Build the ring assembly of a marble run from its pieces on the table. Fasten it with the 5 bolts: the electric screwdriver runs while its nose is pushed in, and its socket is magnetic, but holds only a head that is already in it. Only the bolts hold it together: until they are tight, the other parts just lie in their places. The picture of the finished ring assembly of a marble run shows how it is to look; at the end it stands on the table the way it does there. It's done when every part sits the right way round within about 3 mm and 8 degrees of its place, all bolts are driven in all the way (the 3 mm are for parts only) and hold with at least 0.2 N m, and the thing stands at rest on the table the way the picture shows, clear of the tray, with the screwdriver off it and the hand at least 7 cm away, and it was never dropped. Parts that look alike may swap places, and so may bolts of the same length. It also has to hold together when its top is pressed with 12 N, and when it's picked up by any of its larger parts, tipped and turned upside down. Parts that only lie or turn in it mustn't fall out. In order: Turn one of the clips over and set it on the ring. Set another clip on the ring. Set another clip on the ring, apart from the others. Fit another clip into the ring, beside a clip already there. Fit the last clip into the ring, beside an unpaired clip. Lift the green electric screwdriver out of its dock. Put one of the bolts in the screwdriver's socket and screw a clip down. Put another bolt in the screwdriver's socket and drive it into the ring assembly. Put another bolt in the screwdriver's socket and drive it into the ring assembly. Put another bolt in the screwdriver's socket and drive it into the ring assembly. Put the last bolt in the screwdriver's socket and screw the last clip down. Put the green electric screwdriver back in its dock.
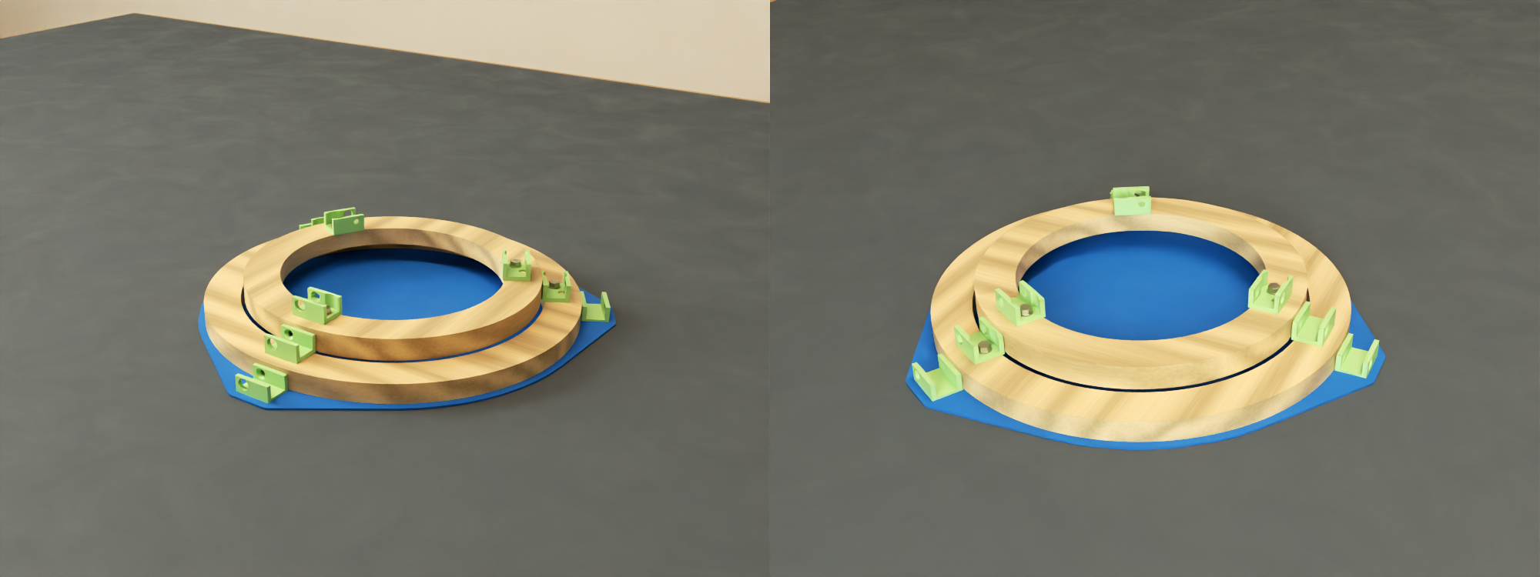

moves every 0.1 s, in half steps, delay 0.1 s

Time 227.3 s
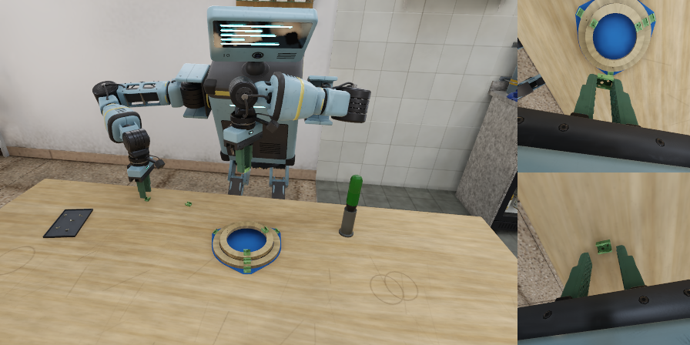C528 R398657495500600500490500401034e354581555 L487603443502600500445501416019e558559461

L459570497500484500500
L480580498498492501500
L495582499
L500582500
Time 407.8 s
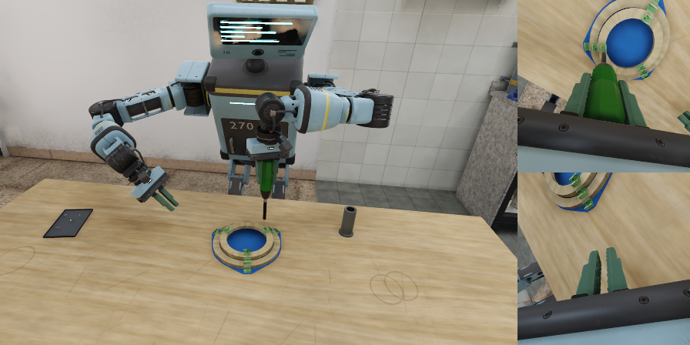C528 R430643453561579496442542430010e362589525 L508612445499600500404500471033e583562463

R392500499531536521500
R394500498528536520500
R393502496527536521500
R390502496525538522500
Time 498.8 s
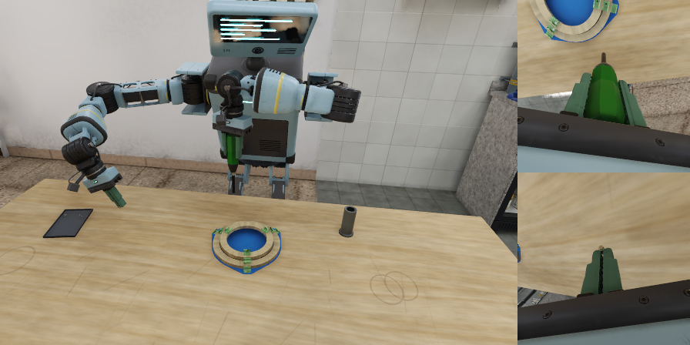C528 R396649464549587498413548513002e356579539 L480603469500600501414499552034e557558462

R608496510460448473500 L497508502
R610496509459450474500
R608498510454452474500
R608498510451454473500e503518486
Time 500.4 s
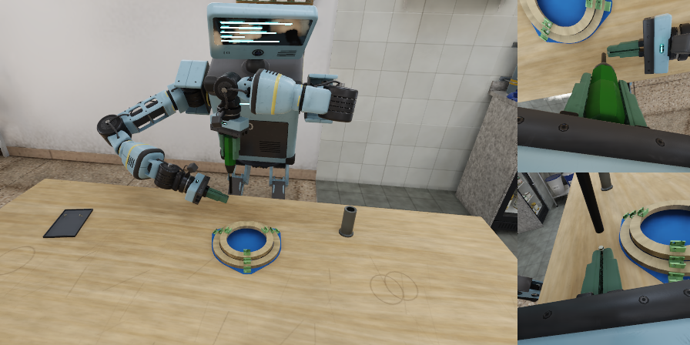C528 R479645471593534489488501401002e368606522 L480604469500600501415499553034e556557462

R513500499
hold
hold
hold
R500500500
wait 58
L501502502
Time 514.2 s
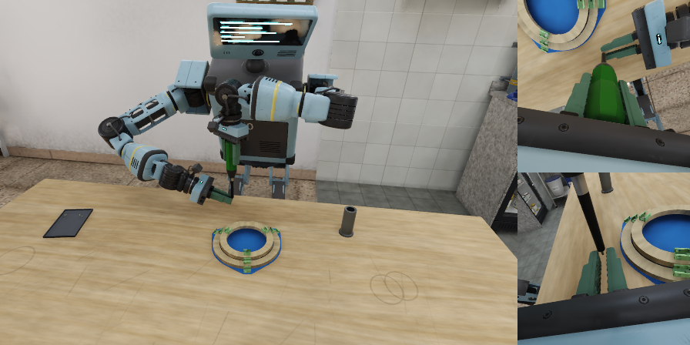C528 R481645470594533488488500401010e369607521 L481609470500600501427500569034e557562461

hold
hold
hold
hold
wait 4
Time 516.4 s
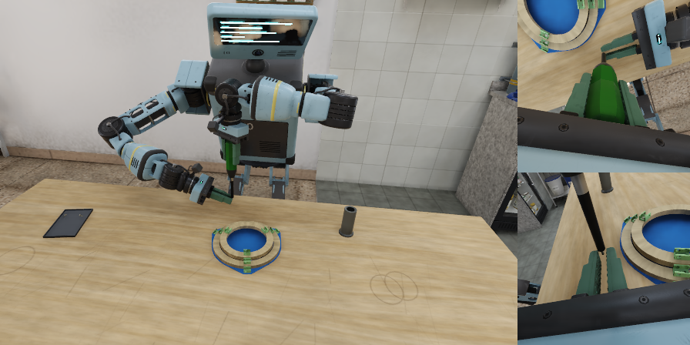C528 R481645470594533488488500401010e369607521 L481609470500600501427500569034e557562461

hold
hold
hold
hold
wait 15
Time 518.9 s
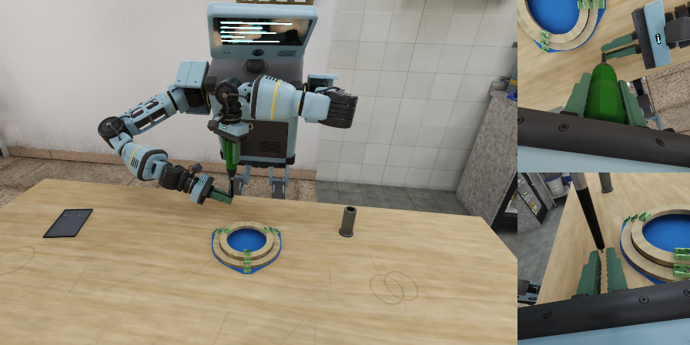C528 R481645470594533488488500401010e369607521 L481607470500600501427500569034e557560461

R498502489501500502500 L496482463e499488503
R494502474500500504500 L494504431
R485502448502500511500e511480468 L493518414
R480502423502500515500 L492522412
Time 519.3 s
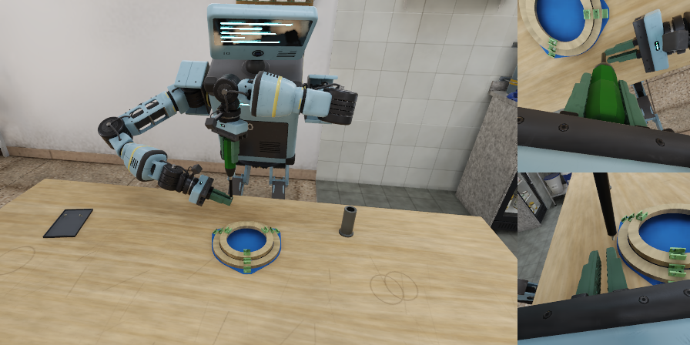C528 R480646466593536489488500401010e370605517 L480605459501600501427500569034e556561461

R475504408503500517500 L492524421
R472506403502500520500 L495528433
R475510408501500518500e535478446 L496530454
R477518416502500515500 L497530472
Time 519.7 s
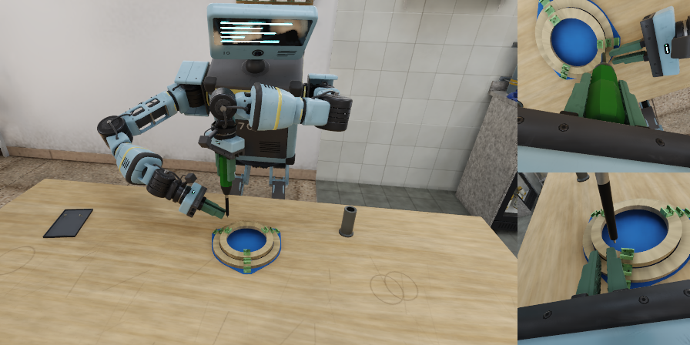C528 R474647446587548490488500401010e377600506 L478611443500600501427500568034e552565461

R486530441502500511500 L497522488
R491536466500500507500 L499514498
R495530484
R498520497 L499500503501500502500
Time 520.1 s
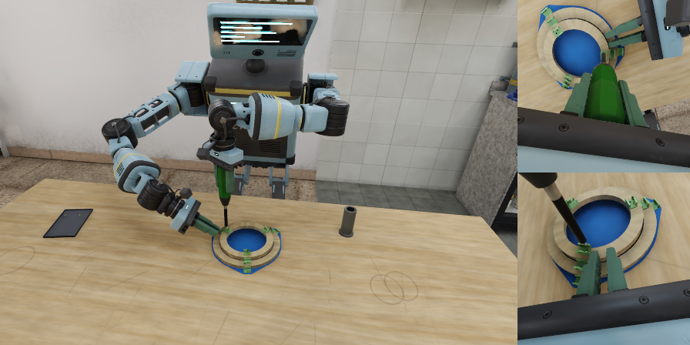C528 R471653434584554491488501401010e383602501 L478616440500600501427500569034e552567461

L500496500
R500504500
hold
hold
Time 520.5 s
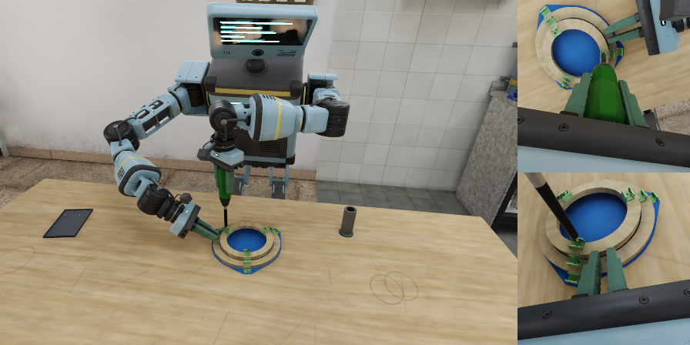C528 R471655434584554490488500401010e384603501 L478616440500600501427499569034e552567461

hold
hold
hold
hold
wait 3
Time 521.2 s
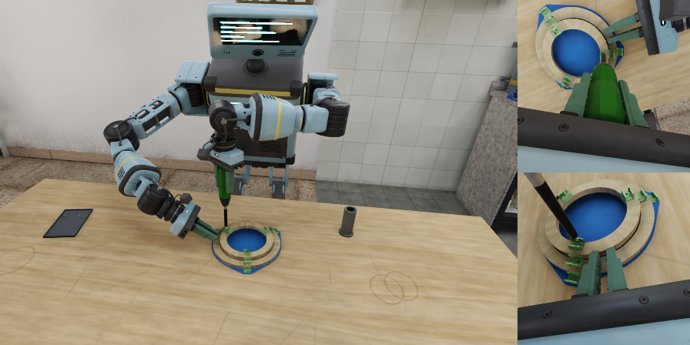C528 R471655434583554490488500401010e384603501 L478616440500600501427499569034e552567461

hold
hold
hold
hold
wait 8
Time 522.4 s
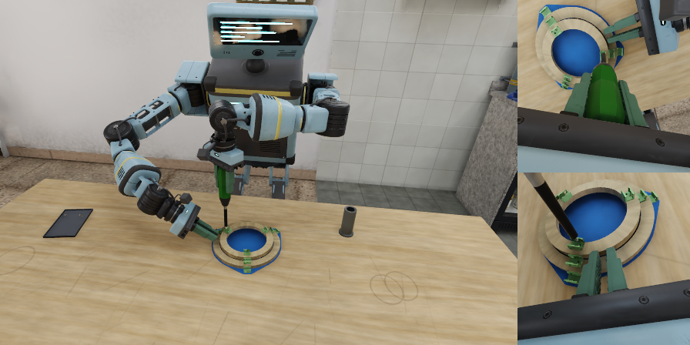C528 R471655434583554490488500401010e384603501 L478616440500600501427499569034e552567461

hold
hold
hold
hold
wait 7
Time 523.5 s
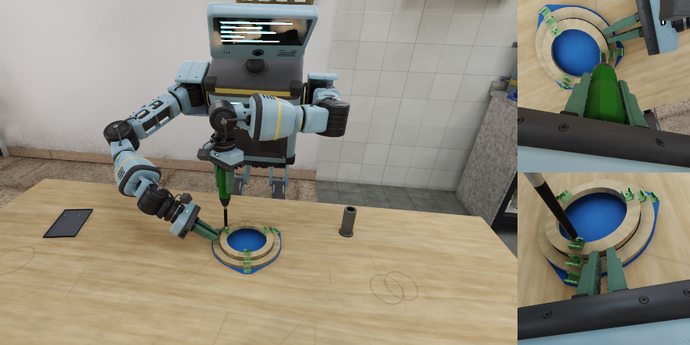C528 R471655434583554490488500401010e384603501 L478616440500600501427499569034e552567461

hold
hold
hold
hold
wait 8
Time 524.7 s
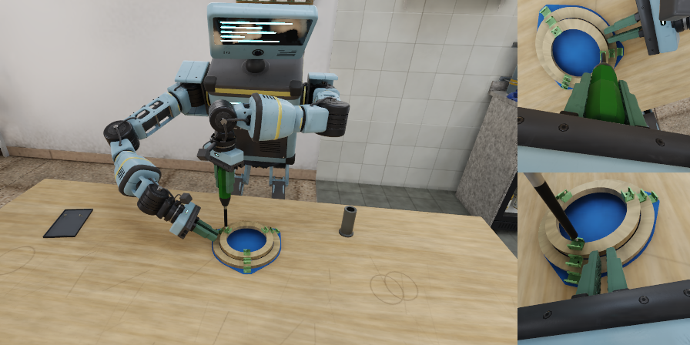C528 R471655434583554490488500401010e384603501 L478616440500600501427499569034e552567461

hold
hold
hold
hold
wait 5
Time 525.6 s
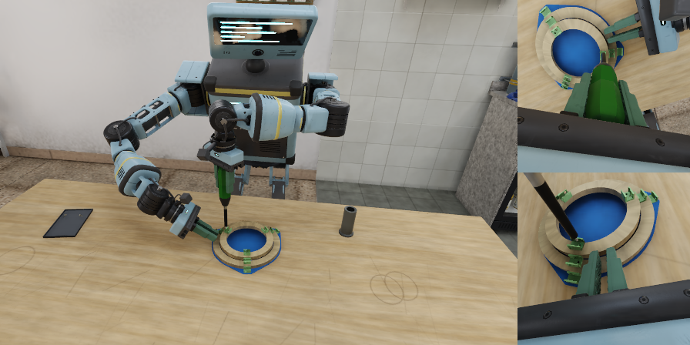C528 R471655434583554490488500401010e384603501 L478616440500600501427499569034e552567461

hold
hold
hold
hold
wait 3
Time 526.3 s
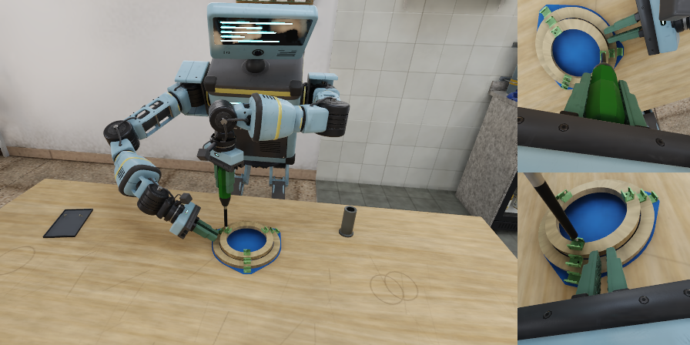C528 R471655434583554490488500401010e384603501 L478616440500600501427499569034e552567461

hold
hold
hold
hold
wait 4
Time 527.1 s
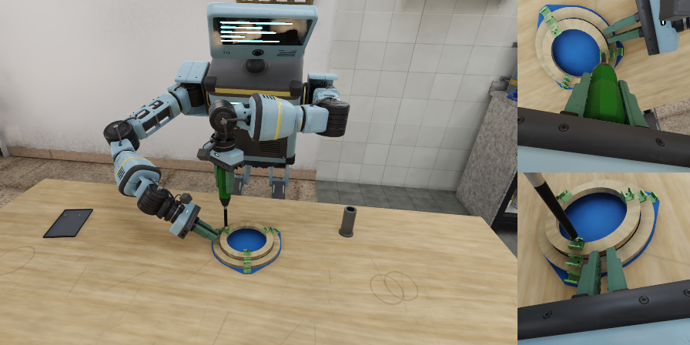C528 R471655434583554490488500401010e384603501 L478616440500600501427499569034e552567461

hold
hold
hold
hold
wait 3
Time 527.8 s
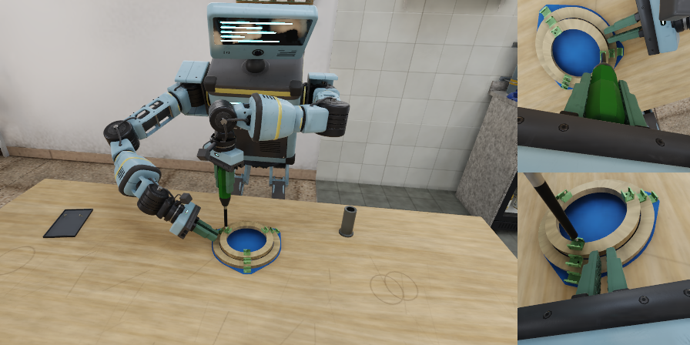C528 R471655434583554490488500401010e384603501 L478616440500600501427499569034e552567461

hold
hold
hold
hold
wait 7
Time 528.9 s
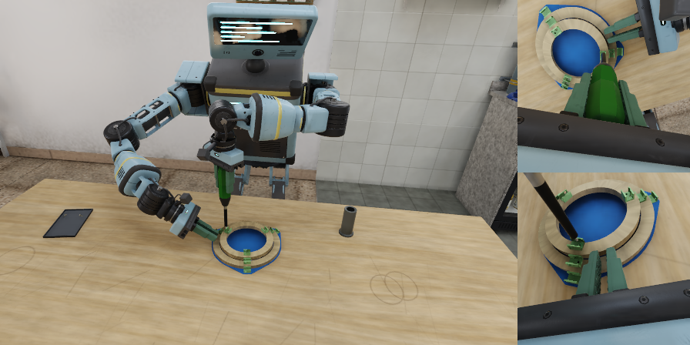C528 R471655434583554490488500401010e384603501 L478616440500600501427499569034e552567461

hold
hold
hold
hold
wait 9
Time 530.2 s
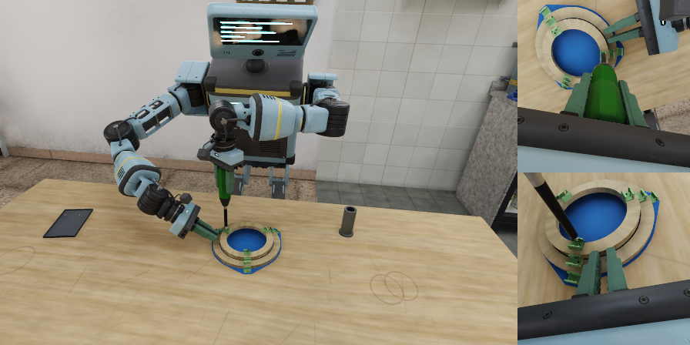C528 R471655434583554490488500401010e384603501 L478616440500600501427499569034e552567461

hold
hold
hold
hold
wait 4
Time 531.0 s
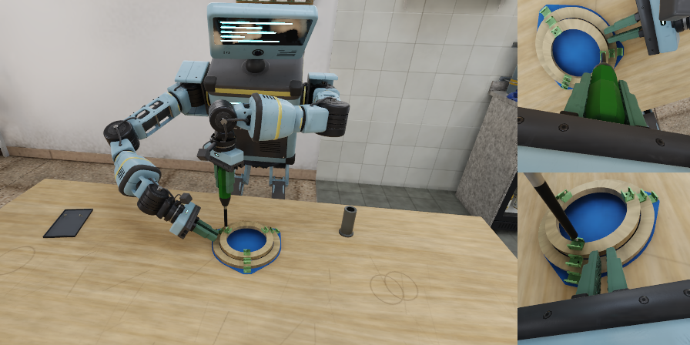C528 R471655434583554490488500401010e384603501 L478616440500600501427499569034e552567461

hold
hold
hold
hold
hold
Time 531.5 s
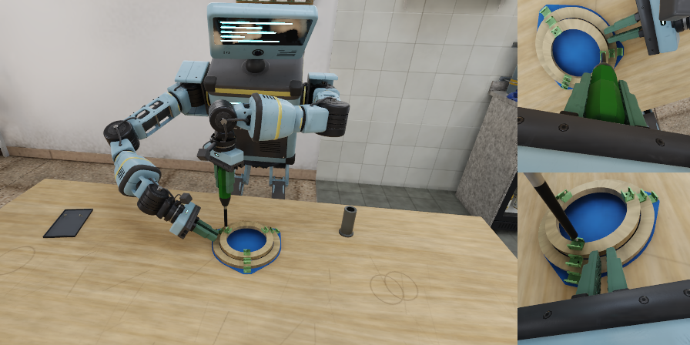C528 R471655434583554490488500401010e384603501 L478616440500600501427499569034e552567461

hold
hold
L501500502
R500504500 L501504502
R501508502 L503508501
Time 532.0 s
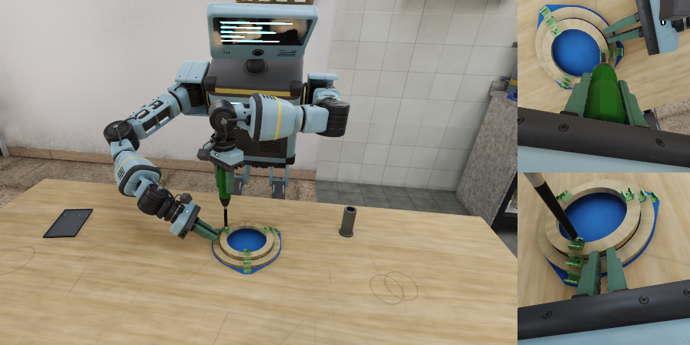C528 R471655434583554490488500401010e384603501 L478617441500600501427499569034e552568460

R501510502 L505512501
R500508500 L504512502
R500506500 L501508502
R498504501 L500504500
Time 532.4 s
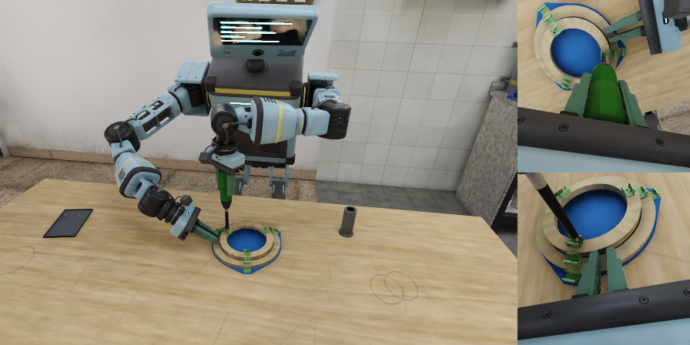C528 R471657434584554490488500401010e384604501 L479619441500600501427499569034e553569460

L500502500
R500504500 L503500501
L505500501
hold
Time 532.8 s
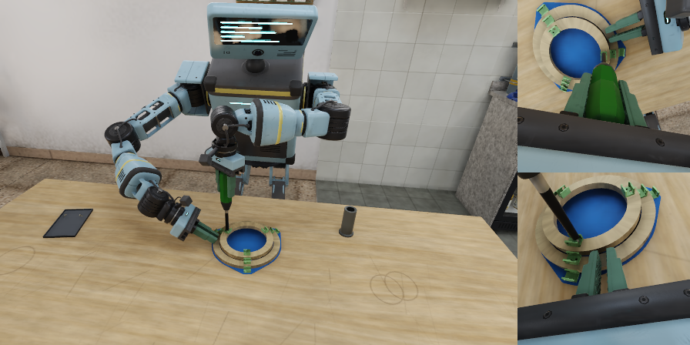C528 R471657434584554490488500401010e384605501 L479620441499600501427499569034e554570460

L497498502
L494500501e489492502
L495498499
L498498497
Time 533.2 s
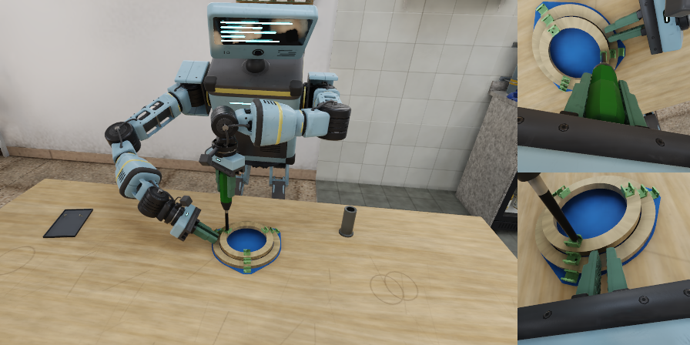C528 R471657434584554490488500401010e384604501 L478620441500600501427499569034e553569460

L502498496
L506498499
L507498500
L504500502
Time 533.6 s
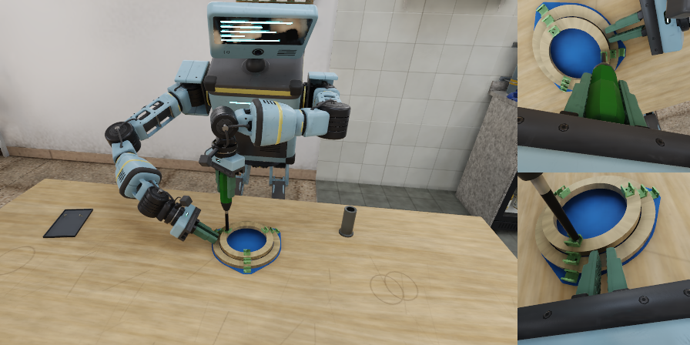C528 R471657434584554490488500401010e384604501 L479620441500600501427499569034e554569460

L498500501
L496502500
L496502500
L497502499
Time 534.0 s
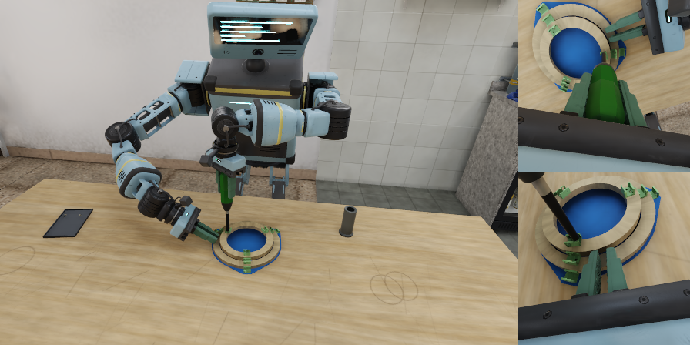C528 R471657434584554490488500401010e384604501 L479621441500600501427499569034e553569460

L497500499
hold
L501498502
L503498501
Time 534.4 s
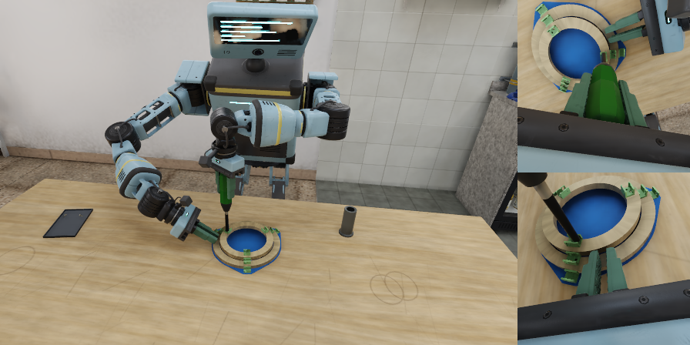C528 R471657434584554490488500401010e384604501 L479621441500600501427499569034e553569460

L503500498
hold
L499500498
L497500499499500498500
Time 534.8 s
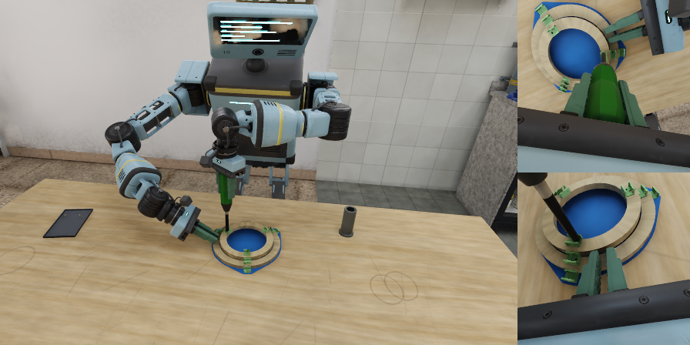C528 R471657434584554490488500401010e384604501 L479621441499600501427499569034e554570460

hold
L498500501
hold
hold
